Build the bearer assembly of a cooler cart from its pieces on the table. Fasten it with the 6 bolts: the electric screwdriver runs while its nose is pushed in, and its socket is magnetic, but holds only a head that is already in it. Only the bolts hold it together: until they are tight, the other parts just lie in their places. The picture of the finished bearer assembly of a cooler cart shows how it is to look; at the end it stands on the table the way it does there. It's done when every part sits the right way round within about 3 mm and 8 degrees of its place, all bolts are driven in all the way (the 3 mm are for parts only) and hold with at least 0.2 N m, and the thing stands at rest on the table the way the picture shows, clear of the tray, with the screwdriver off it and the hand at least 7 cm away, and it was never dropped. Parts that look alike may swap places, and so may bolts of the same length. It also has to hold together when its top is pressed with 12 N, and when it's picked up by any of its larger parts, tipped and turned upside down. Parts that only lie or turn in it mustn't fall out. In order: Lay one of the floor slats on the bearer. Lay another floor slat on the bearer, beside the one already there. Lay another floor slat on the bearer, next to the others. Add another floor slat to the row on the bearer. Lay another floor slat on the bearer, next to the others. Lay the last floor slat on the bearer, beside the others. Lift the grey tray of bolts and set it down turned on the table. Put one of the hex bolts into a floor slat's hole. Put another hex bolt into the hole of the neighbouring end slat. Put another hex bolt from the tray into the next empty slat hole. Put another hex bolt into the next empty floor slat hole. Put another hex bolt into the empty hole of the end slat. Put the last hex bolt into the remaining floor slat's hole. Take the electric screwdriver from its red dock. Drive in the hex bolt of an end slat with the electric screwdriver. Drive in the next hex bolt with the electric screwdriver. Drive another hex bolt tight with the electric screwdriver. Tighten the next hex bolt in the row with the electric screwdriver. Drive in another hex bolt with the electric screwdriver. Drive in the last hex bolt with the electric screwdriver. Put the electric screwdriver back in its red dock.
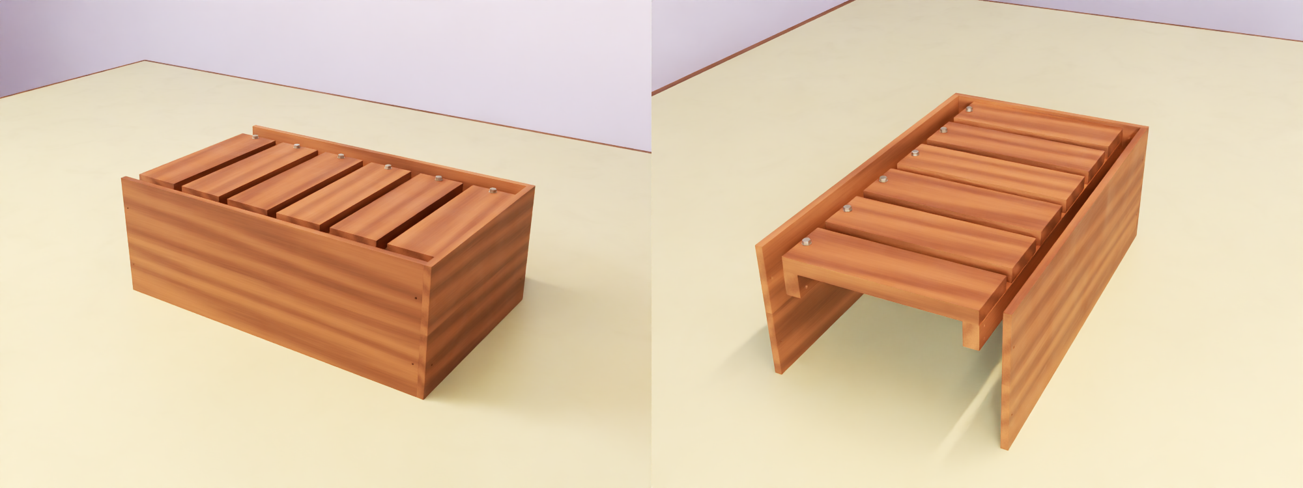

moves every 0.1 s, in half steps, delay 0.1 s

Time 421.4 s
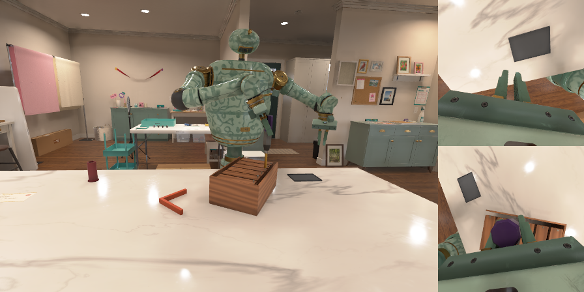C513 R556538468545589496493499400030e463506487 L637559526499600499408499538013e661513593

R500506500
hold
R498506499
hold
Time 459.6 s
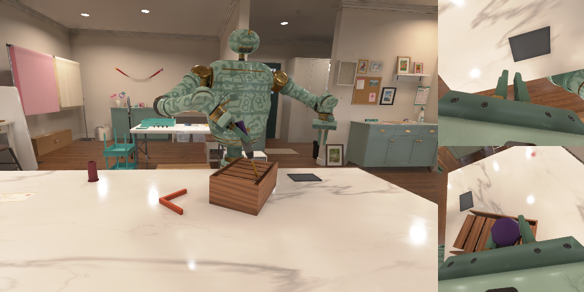C513 R531539444577564494493499400030e440514499 L637559526499600499408499538013e661513593

R496484473500500504500
R493488463500500506500
R491492458500500506500
R492492460500500506500
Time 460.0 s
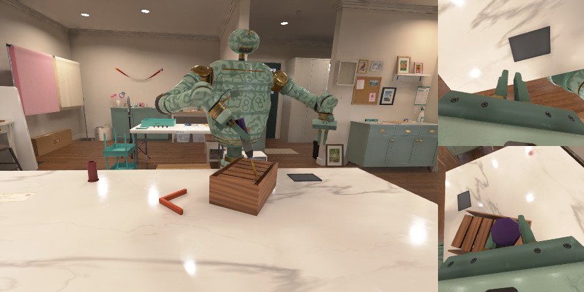C513 R529537436574567495493500400030e444511495 L637559526499600499408499538013e661513593

R494494472
R496496483499502502500
R498496495
R499496502500500500500
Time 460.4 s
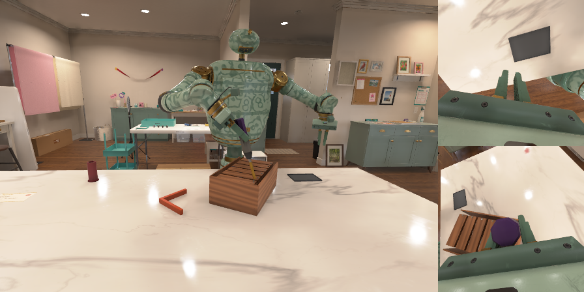C513 R528536432572569494493499400030e447509493 L637559526499600499408499538013e661513593

hold
hold
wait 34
R496500500
R493502502
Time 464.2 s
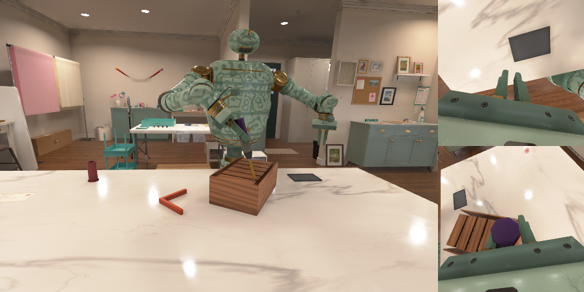C513 R528537432572569495493499400030e447509493 L637559526499600499408499538013e661513593

R491504501
R493502502
R495502502
R497502501
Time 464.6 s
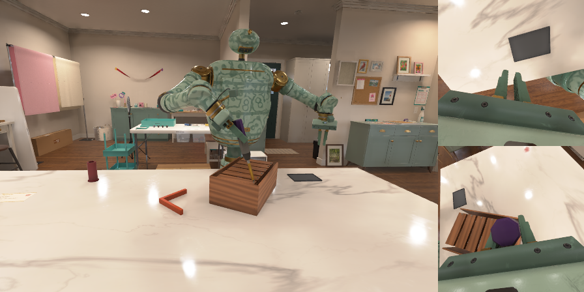C513 R527538432572569495493500400030e446510494 L637559526499600499408499538013e661513593

R499502502
hold
R502500501
R504500501501500498500
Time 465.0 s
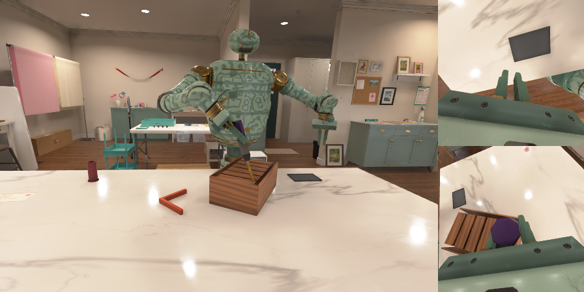C513 R527538432573569494493499400030e446510494 L637559526499600499408499538013e661513593

R506500502
R508498501501500503500
R518496498501500513500
R529494498501500524500
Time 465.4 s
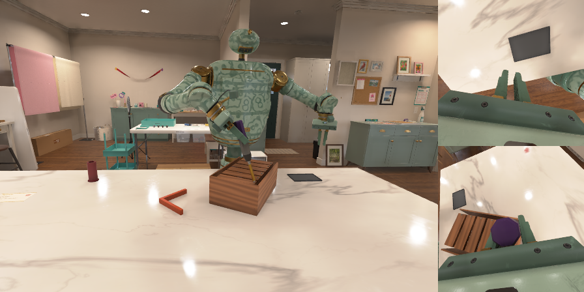C513 R528538432572569495493500400030e449509492 L637559526499600499408499538013e661513593

R532494500502500529500
R533496498503500527500
R533496498501500526500
R530496501500500523500
